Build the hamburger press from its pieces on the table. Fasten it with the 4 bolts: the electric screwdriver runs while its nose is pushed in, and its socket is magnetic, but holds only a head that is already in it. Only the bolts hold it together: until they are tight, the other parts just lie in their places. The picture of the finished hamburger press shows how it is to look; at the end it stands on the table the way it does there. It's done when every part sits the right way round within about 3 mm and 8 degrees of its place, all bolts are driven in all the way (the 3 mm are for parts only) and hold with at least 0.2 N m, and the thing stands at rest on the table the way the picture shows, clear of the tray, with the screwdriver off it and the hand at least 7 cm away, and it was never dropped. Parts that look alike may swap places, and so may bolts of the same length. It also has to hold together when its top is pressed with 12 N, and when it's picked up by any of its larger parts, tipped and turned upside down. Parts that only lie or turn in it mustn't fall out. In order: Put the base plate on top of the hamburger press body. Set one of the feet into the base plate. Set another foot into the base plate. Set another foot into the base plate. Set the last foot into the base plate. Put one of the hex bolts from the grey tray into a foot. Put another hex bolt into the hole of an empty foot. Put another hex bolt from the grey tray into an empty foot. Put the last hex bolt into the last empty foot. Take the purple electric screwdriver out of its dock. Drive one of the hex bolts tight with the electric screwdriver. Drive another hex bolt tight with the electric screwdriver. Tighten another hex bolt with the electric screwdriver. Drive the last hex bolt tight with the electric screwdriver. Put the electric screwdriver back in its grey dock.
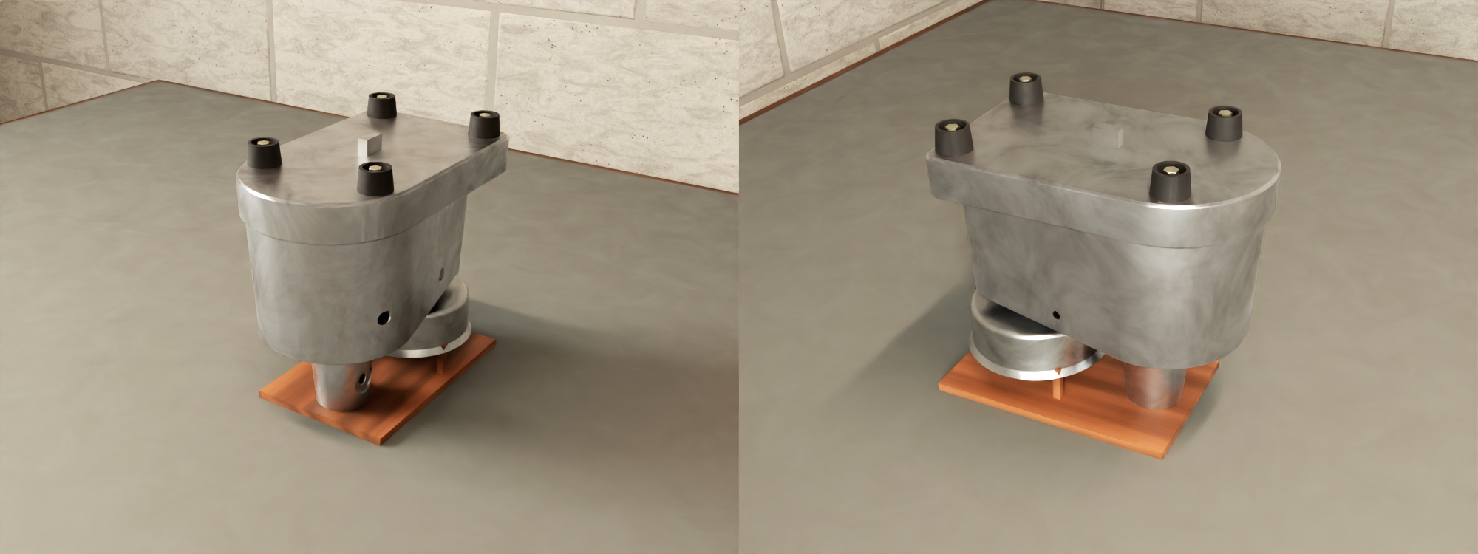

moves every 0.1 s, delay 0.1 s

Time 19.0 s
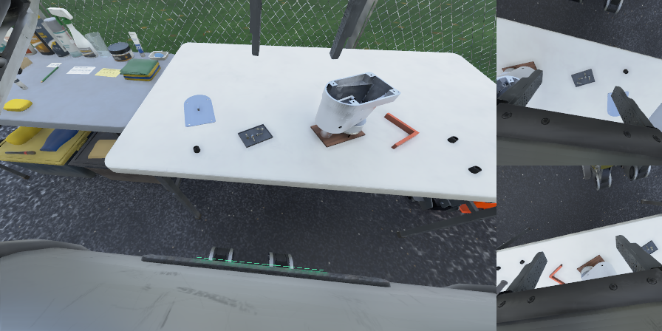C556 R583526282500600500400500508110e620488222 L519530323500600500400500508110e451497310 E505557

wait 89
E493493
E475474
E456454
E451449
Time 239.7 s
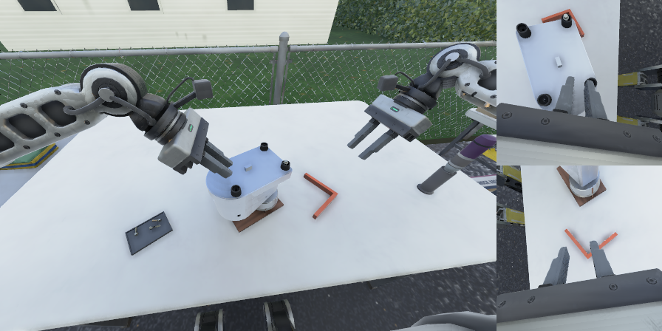C544 R570569334452587488477500597034e622533274 L488563311560580502501502400017e393538279 E493545

L450518488502521520500
L450520490503521520500
L449523491505521520500e489493488
Re500498499 L449524492507521519500
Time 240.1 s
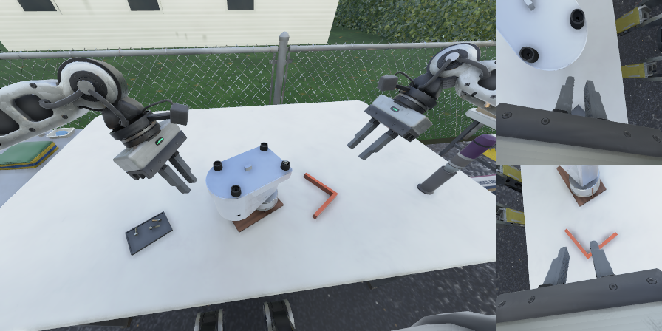C544 R570569334452587488477500597034e622533274 L466571306534594491470501405017e388535274 E493545

L451525493508521518500e488498483
L453526494509520518500
L455529495510519517500
L458528497512519515504
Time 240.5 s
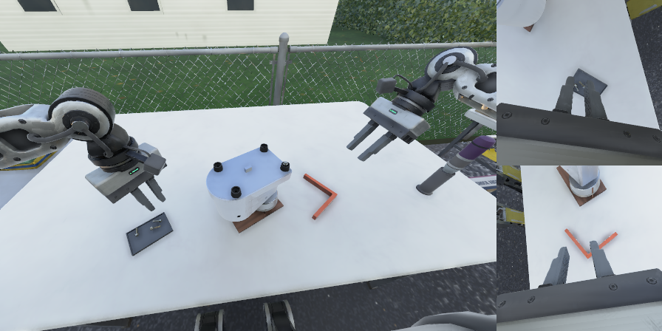C544 R570570334452587488477500597034e622534274 L445583303505600497442501419017e383535266 E493545

L460530497512519513500
L462532498513518512497
L465535499513517511500
L471534499511515509500
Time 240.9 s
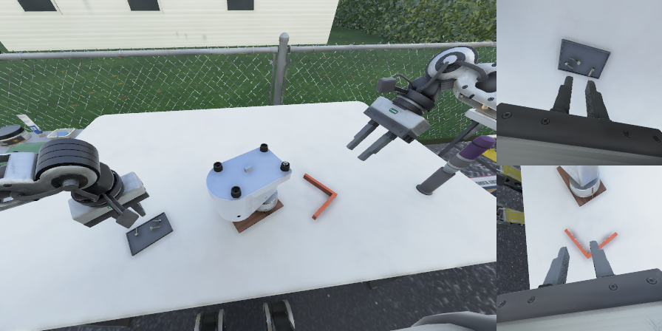C544 R570570334452587488477500597034e622534274 L428597302488598517421501438018e376537253 E493545

L478531499508511506500
L485525499505507504500
L491517500503503502500
L496510500
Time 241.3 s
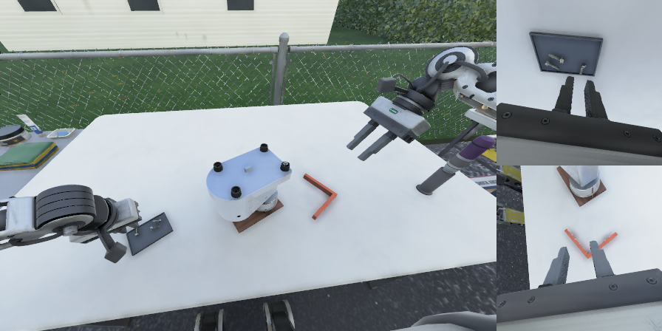C544 R570570334452587488477500597034e622534274 L419610301483594529413499451018e374539243 E493545

hold
L500501500
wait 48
L500501500
L499504500500501500500
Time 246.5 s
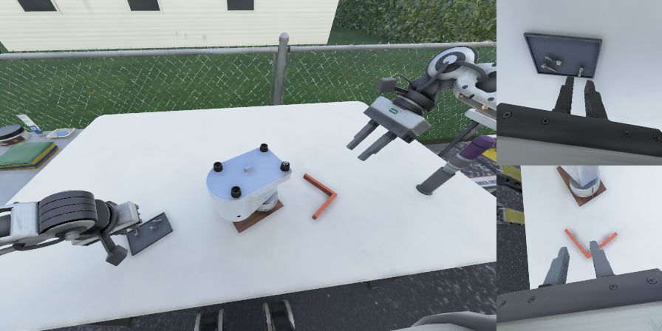C544 R570570334452587488477500597034e622534274 L419611301483594530413500451018e374540242 E493545

L499508501
L499512501500502500500
L499516501500503500500
L499515501
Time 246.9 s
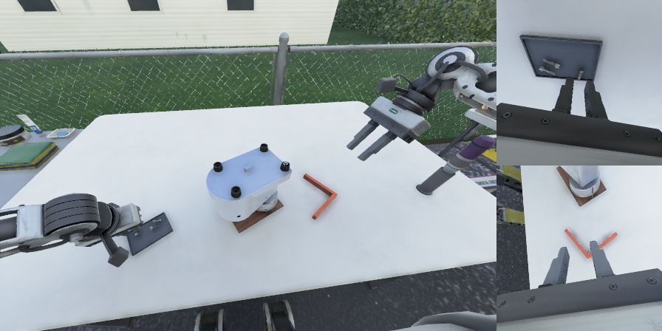C544 R570570334452587488477500597034e622534274 L418615302483594530412500452018e374541242 E493545

L500512500500501500500
L500509500
L500506500
L500504500
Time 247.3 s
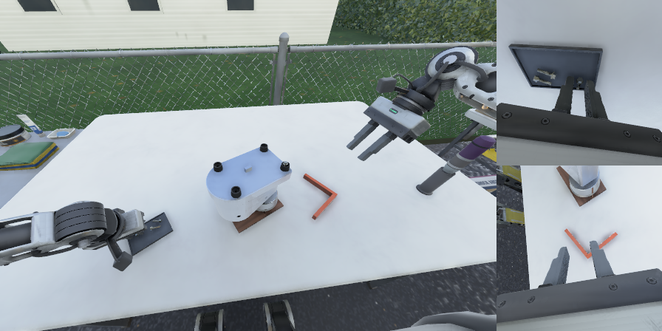C544 R570570334452587488477500597034e622534274 L418620302484594530411500454018e374543243 E493545

hold
L500501500
L500501500500500500481
hold
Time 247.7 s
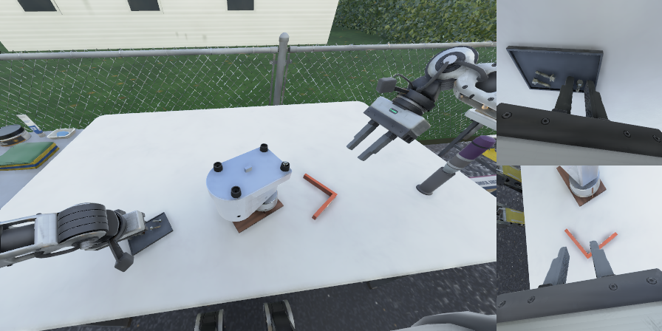C544 R570570334452587488477500597034e622534274 L418621302484594531411500454018e374543243 E493545

hold
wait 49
L500499500
L500496500
L500489500
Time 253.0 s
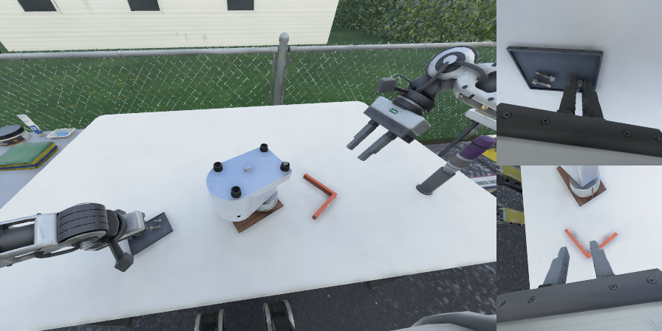C544 R570570334452587488477500597034e622534274 L418621302484594530411500454010e374543243 E493545

L502481500500499499500
L504473502499496499500
L507465504497492499500
L512460506496488497500
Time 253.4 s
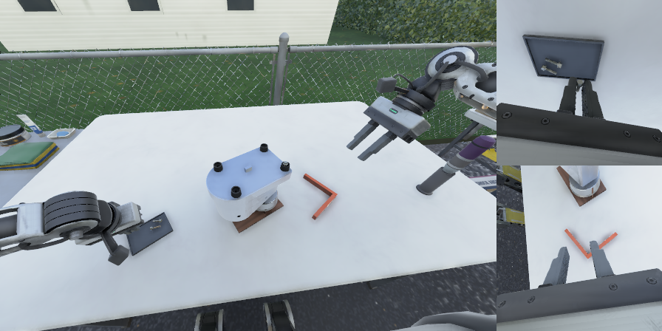C544 R570570334452587488477500597034e622534274 L419611302484594529413500450010e374541242 E493545

L518459508495485496500e506491527
Re501499500 L524461510494483495500
L529463513493480494500
L532466515493478493500
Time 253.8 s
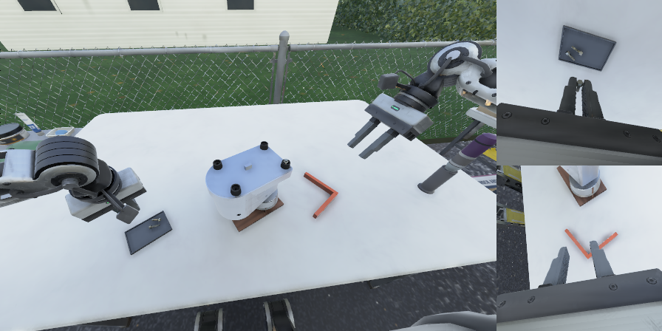C544 R570568334452587488477500597034e622533274 L428592306485597518427501431010e376535253 E493545

L534469516493478492500
L537471516494477491500
L540473516495476490500
L542474517496475489500
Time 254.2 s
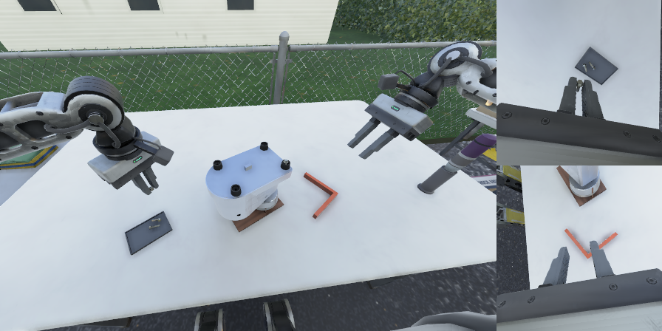C544 R570568334452587488477500597034e622532274 L444579313494600504456501410010e385532270 E493545

L543474518497475488500
L543476519498475488500
L543478519499475488500
L545481520500475487500
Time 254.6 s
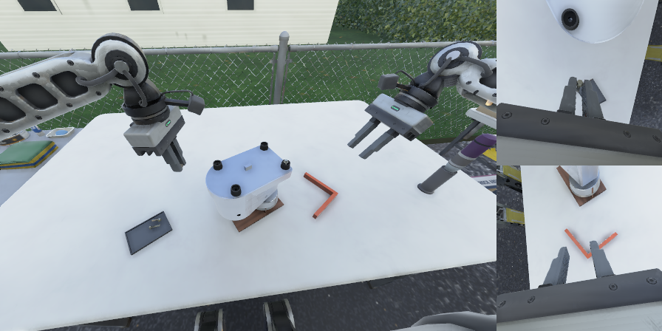C544 R570568334452587488477500597034e622532274 L462568321511599500492501400010e396530282 E493545

L547483520501475487500
L547486520503476487500
L547488520504476487500
L546493520505477488500
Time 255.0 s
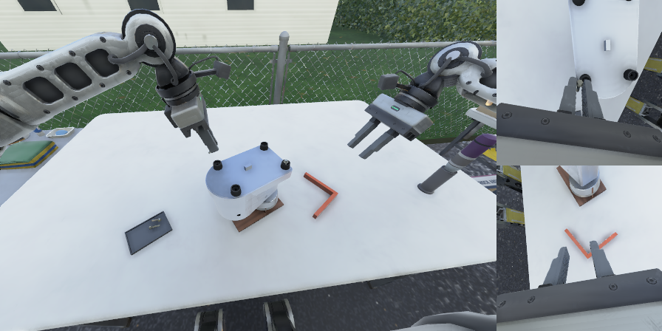C544 R570568334452587488477500597034e622532274 L483560330528595510529501404010e406529290 E493545

L546499521505479490500
L542505520505483491500
L534508517504487493500
L524510513503492496500
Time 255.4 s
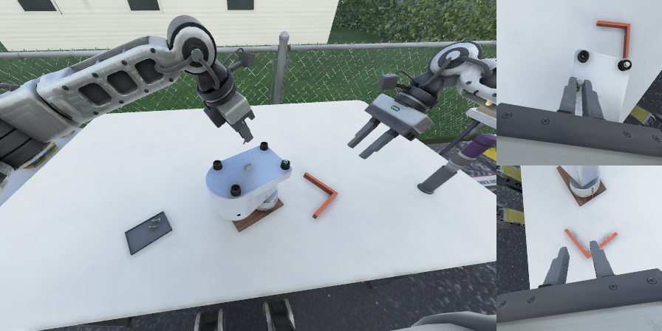C544 R570568334452587488477500597034e622532274 L502560338537589525556500417010e417530295 E493545

L515509509502496498500
L508507504
hold
L500501500
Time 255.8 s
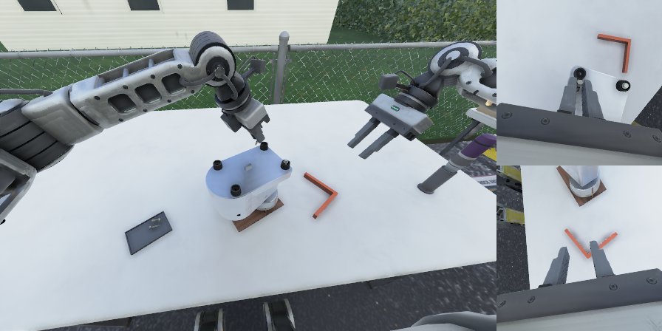C544 R570568334452587488477500597034e622532274 L508564342538588529560500420010e422532297 E493545

hold
hold
hold
L500500500
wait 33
L501500501
L506501504502500501500
L513502508504500503500
L515504510
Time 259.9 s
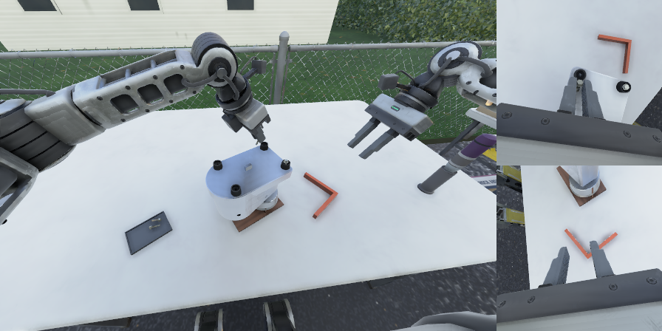C544 R570568334452587488477500597034e623532274 L509564343538588530560501420010e424532298 E493545

L512506508
L506506505501500500500
L501505502
L500504500
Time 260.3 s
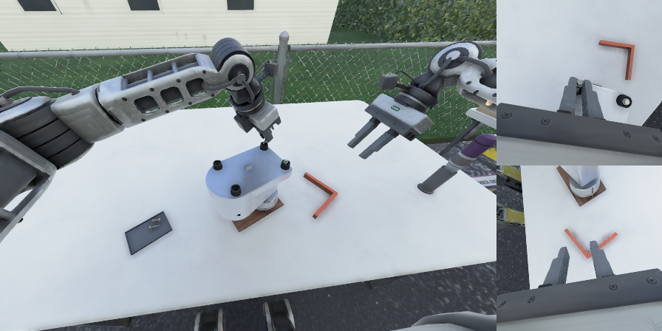C544 R570568334452587488477500597034e622532274 L514566346536588532560505420010e429532299 E493545

L500504500
L500503501
L500501502
hold
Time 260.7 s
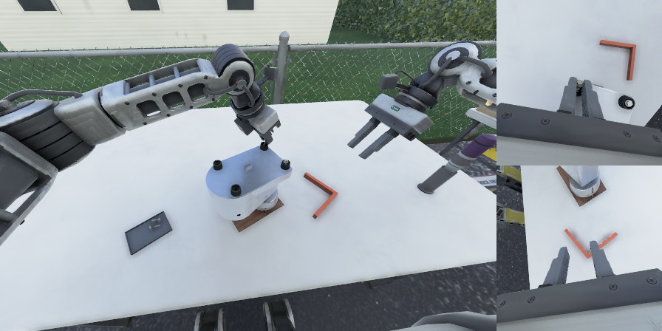C544 R570568334452587488477500597034e622532274 L514568346536588533560505420010e429533299 E493545

L500500501
L501500499
L503500497
L502500497504500495500
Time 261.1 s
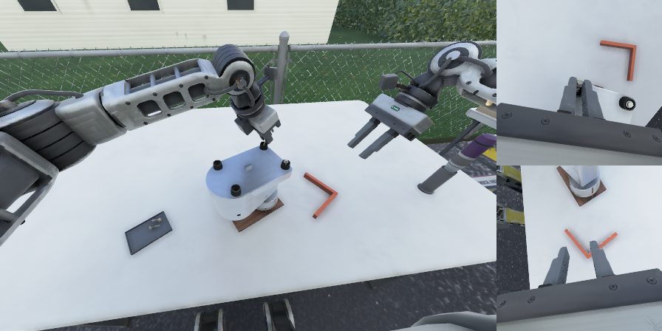C544 R570568334452587488477500597034e622532274 L514568346536588533560505420010e430533299 E493545

L499500499508500489500
L497500499510501485500
L496499499511501484500
L497500499511501485500
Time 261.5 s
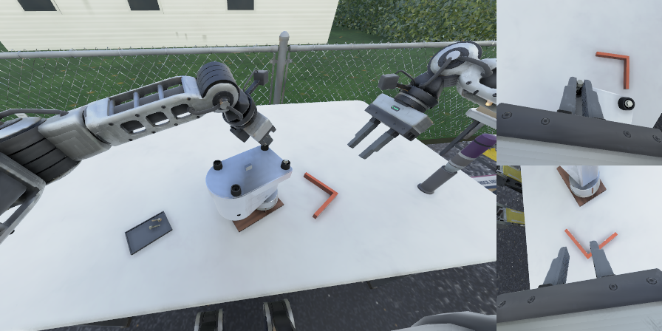C544 R570568334452587488477500597034e622532274 L514568345550576542560505420010e422538297 E493545

L497500499511501485500
L498500498512501485500
L498501498511501485500
L498501499507501490500
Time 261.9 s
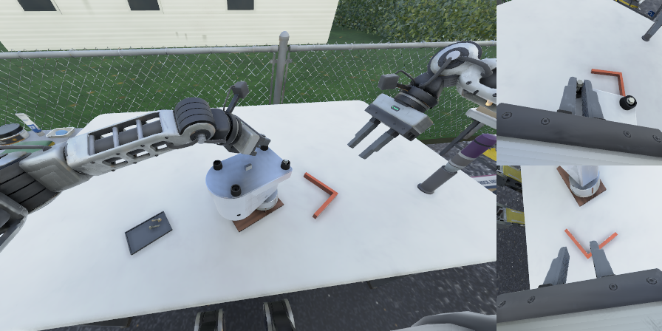C544 R570568334452587488477500597034e622532274 L513567345565554553560505420010e412548290 E493545

L499500500503500496500
L500500500
hold
hold
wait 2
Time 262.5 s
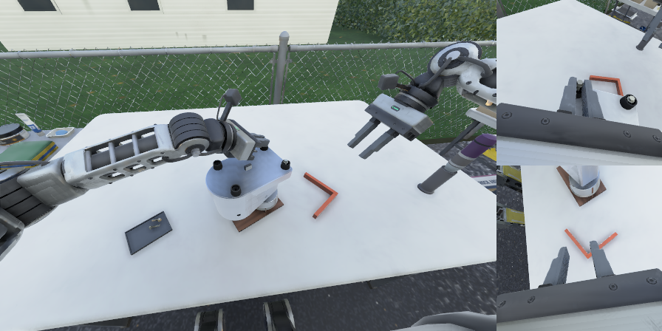C544 R570568334452587488477500597034e622532274 L512568345569548555560505420010e409553287 E493545

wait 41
L501501501
hold
L500500500500500500514
L500500500500500500507
hold
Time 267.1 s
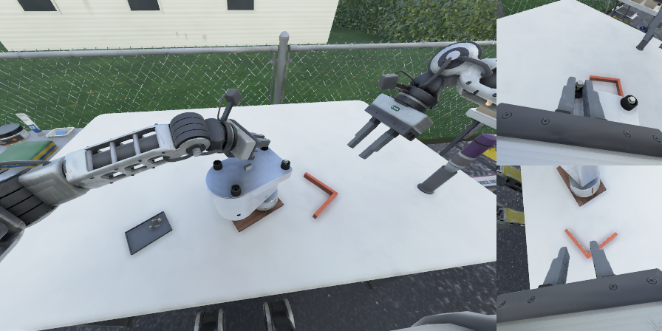C544 R570568334452587488477500597034e622532274 L512568345569547555560505420024e409553287 E493545

hold
hold
hold
hold
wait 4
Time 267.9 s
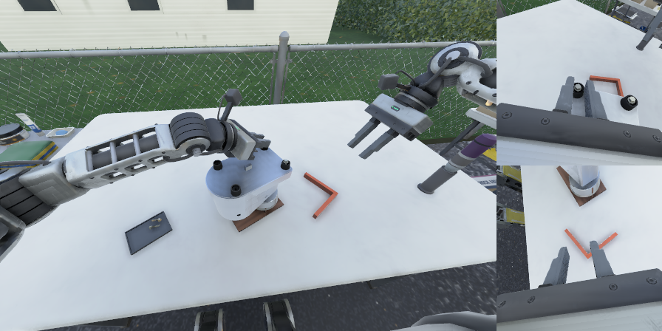C544 R570568334452587488477500597034e622532274 L512568345569547555560505420017e409553287 E493545

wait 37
L499500500
L498497499
L495494497499500500500
L490490493498501501500e490487497
L484488490496503502503
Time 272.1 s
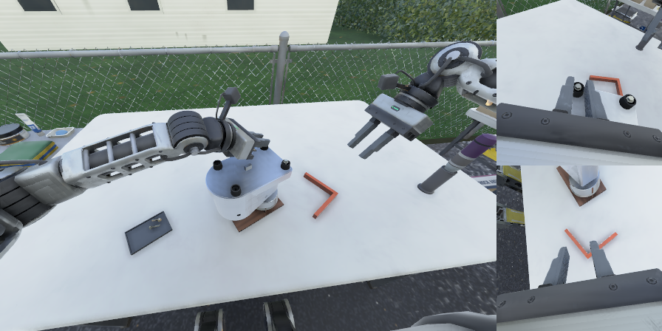C544 R570568334452587488477500597034e622532274 L511566344569548555560505420017e408553286 E493545

L475488486494505504500
L467491483492507507500
L462494481492509510496
L459498480492510513495
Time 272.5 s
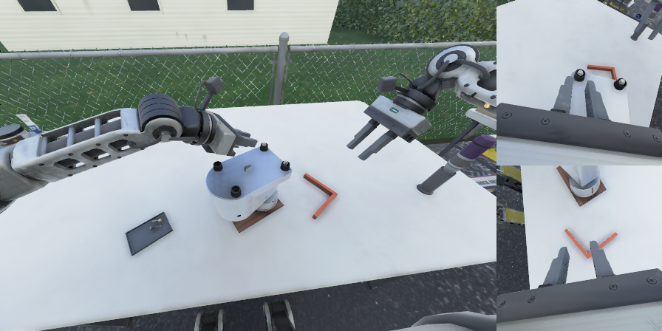C544 R570569334452587488477500597034e622532274 L501563338569556546555502416020e399544282 E493545

L456504480492510514500
L454508481492510515500
L453512481492509516500
L452515481492509517500
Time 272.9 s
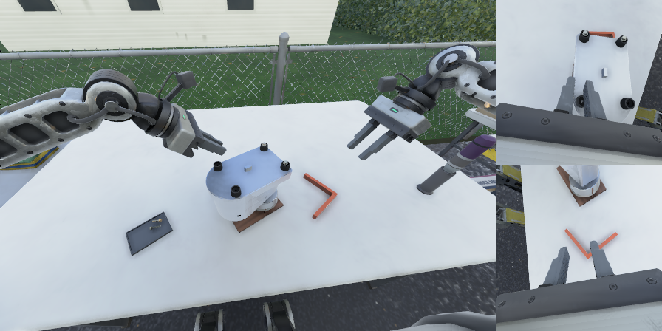C544 R570569334452587488477500597034e623532274 L482564330561574529542501409015e389537275 E493545

L452518481493510519500
L453521482494510520503
L454524483494509520500
L454527485494509521500
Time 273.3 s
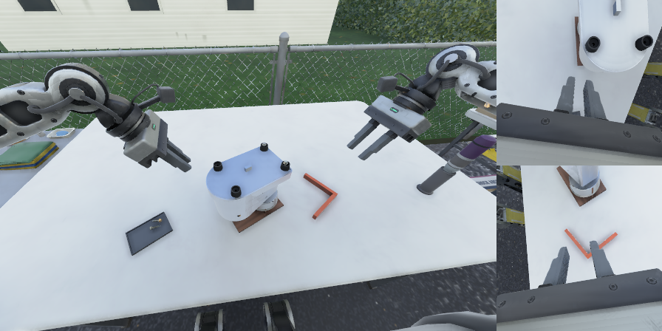C544 R570569334452587488477500597034e623532274 L461571321542590514529501404015e384534268 E493545

L456530486495509522495e497496495
Re500503500 L459532488496509523500
L463534490497509523500e501502502
L468536492497508522500
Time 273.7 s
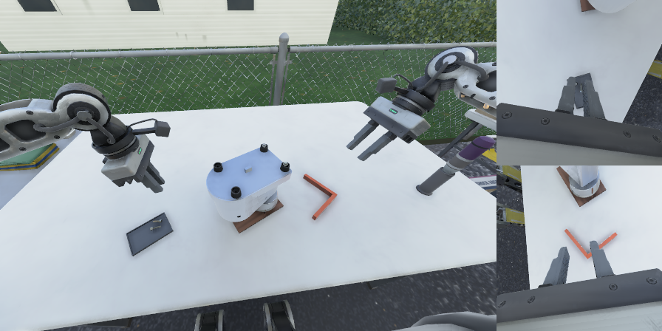C544 R570569334452587488477500597034e623532274 L442584315512599503515501401013e382534265 E493545

L474538494498507520500
L479540496499506517500
L486536498500505513503
L492530499500503509500
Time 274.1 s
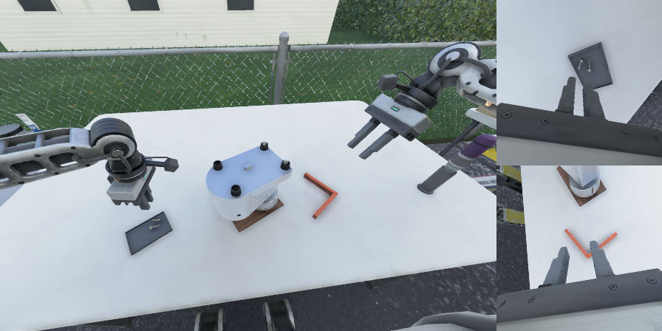C544 R570568334452587488477500597034e622532274 L431600312482598500504500400013e384537268 E493545

L496520500500502505496
L499512500
L500505500
hold
